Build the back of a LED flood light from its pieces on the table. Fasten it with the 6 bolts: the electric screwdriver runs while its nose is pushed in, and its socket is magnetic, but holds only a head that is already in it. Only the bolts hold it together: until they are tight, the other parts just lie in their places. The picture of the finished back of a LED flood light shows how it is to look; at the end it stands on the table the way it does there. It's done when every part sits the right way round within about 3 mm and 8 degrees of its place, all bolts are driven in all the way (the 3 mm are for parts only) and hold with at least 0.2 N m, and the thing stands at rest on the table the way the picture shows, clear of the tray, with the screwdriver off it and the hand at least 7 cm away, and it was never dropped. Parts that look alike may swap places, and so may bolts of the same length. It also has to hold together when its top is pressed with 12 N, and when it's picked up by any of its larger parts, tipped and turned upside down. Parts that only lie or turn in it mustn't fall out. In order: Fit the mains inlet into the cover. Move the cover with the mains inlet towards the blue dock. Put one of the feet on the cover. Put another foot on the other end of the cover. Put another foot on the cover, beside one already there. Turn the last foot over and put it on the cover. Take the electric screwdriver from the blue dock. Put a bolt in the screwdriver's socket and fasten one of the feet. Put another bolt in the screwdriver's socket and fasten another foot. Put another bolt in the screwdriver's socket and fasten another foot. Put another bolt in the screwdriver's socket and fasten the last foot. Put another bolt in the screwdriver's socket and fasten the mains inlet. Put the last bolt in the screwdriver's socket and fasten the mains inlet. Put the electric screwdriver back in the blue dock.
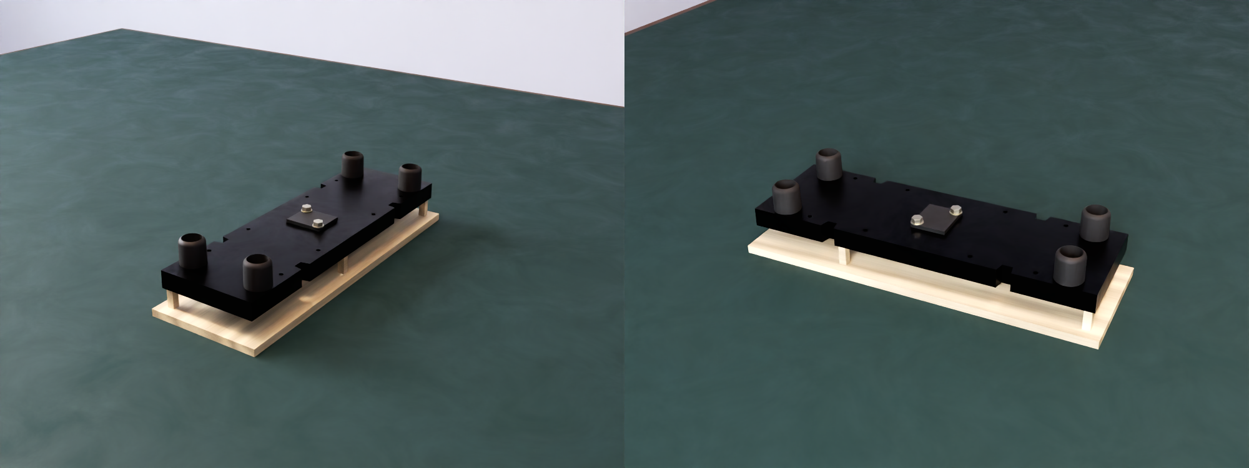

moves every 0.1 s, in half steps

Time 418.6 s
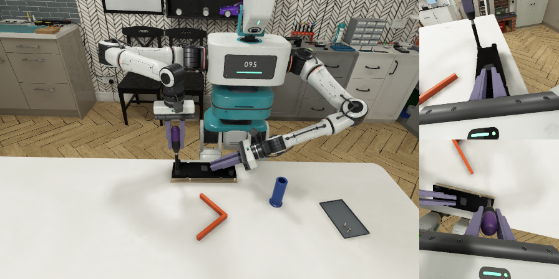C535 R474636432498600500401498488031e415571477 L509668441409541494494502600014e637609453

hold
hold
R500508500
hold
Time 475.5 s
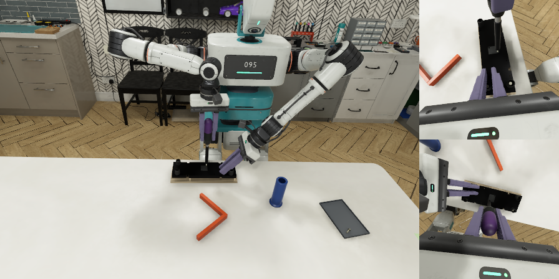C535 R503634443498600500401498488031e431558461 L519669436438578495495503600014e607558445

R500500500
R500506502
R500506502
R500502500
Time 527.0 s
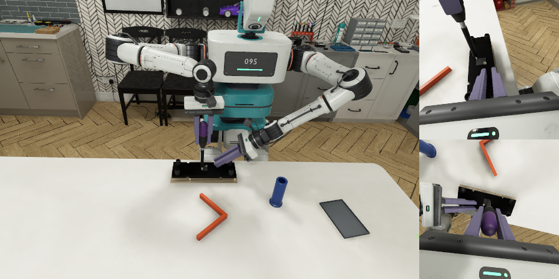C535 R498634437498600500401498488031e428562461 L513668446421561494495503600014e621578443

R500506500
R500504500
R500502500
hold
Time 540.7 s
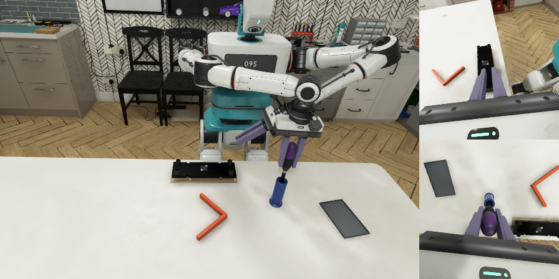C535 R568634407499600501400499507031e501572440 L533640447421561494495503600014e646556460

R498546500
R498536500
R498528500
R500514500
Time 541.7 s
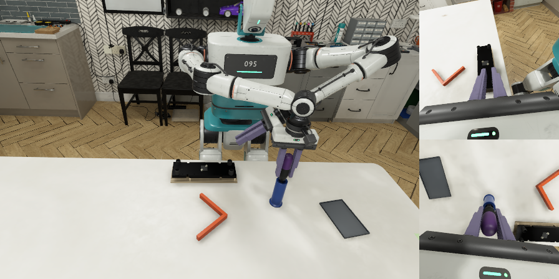C535 R568643407499600501400499507031e500576439 L533640447421561494495503600014e645556460

R498508500
R500508500
R500508500
R500506500
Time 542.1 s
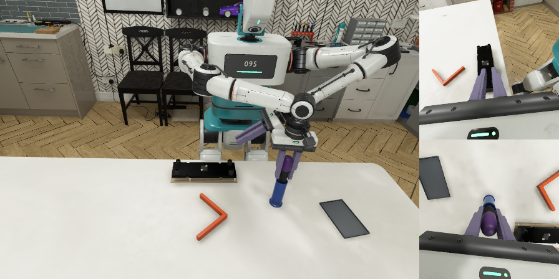C535 R568645407499600501400499507031e500578439 L533640447421561494495503600014e646556460

R500506500
R500506502
R500506502
R500506502
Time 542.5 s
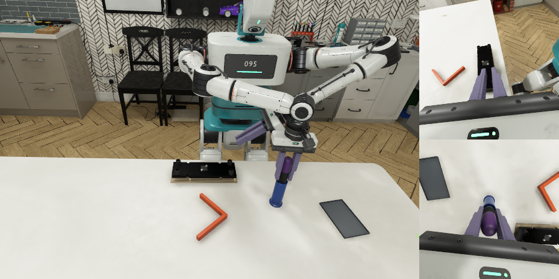C535 R568646407499600500400499507031e500578439 L533640447421561494495503600014e646556460

R500498500500500500500
R500496502
hold
hold
hold
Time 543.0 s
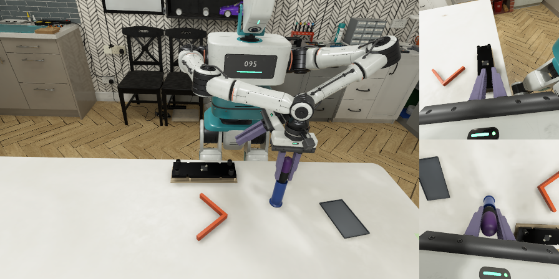C535 R568646407499600500400499507031e500578439 L533640447421561494495503600014e646556460

hold
hold
R500498504500500500529
hold
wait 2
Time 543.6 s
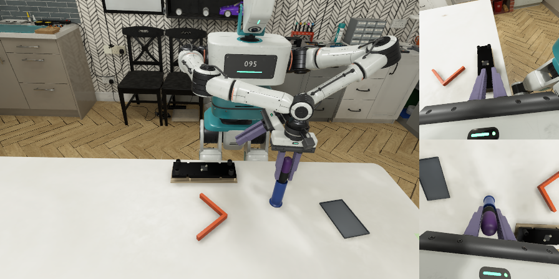C535 R568646407499600500400499507043e500578439 L533640447421561494495503600014e646556460

hold
hold
hold
hold
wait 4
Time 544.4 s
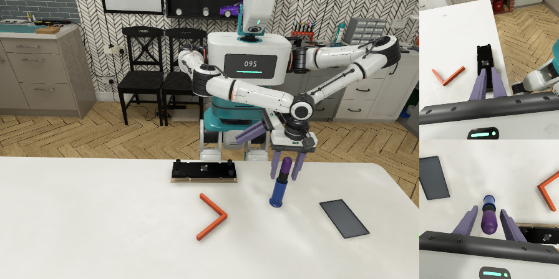C535 R568646407499600500400499507060e500578439 L533640447421561494495503600014e646556460

R500488500
R500472498
R500452498
R500434500
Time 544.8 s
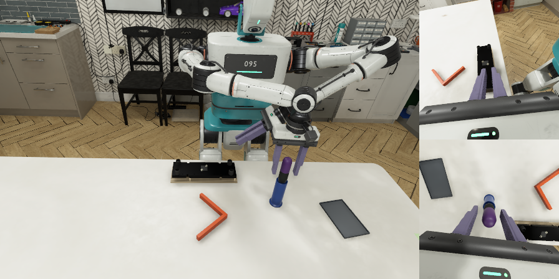C535 R568638407499600500400499507060e500575439 L533640447421561494495503600014e646556460

R500422500
R500420500
R500422500
R500424500
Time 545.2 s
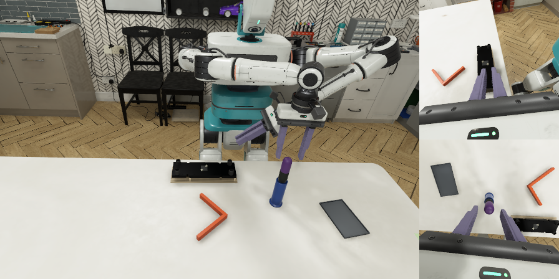C535 R568621407499600500400499507060e501566441 L533640447421561494495503600014e646556460

R500440500
R500460500
R500480500
hold
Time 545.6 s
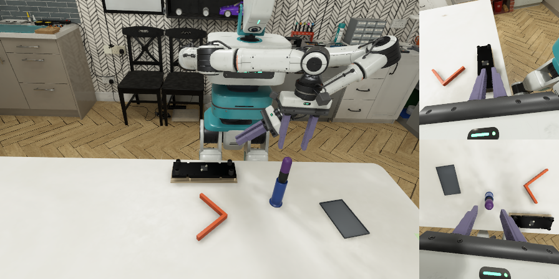C535 R568613407499600500400499507060e503562443 L533640447421561494495503600014e646556460

hold
R500500500
hold
hold
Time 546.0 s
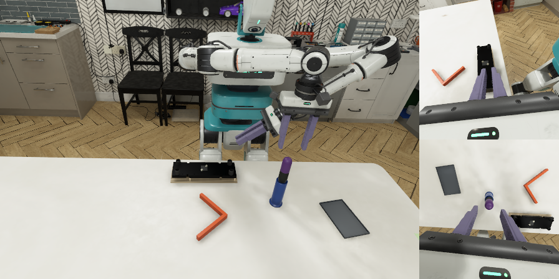C535 R568613407499600500400499507060e503562443 L533640447421561494495503600014e646556460

hold
hold
hold
hold
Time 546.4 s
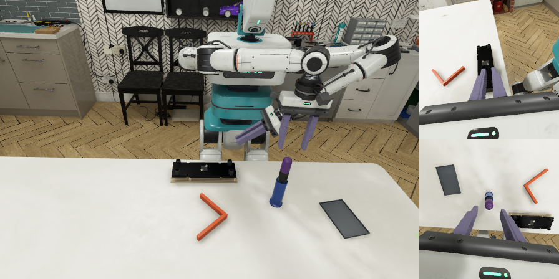C535 R568613407499600500400499507060e503562443 L533640447421561494495503600014e646556460

done
